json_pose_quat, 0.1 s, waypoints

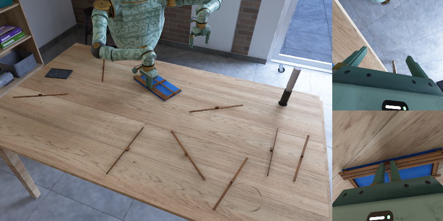R 565 -152 27, 0 -1 -100, -97 -24 1, 17. L 439 280 133, 0 0 -100, 0 100 0, 110. Base. Camera 1677 -641 948, -64 35 -68, 47 88 1
{"right": {"position": [0.565, -0.152, 0.027], "rotation": [0.004, 0.787, -0.617, 0.001], "gripper": 0.017}, "left": {"position": [0.439, 0.280, 0.133], "rotation": [0.002, 0.001, -1.000, -0.001], "gripper": 0.110}, "base": [0.000, 0.000, 0.000]}

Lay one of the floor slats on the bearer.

{"right": {"position": [0.566, -0.153, 0.027], "rotation": [0.001, 0.785, -0.619, 0.001], "gripper": 0.031}, "left": {"rotation": [-0.001, 0.001, -1.000, -0.001]}, "base": [0.000, 0.000, 0.001]}
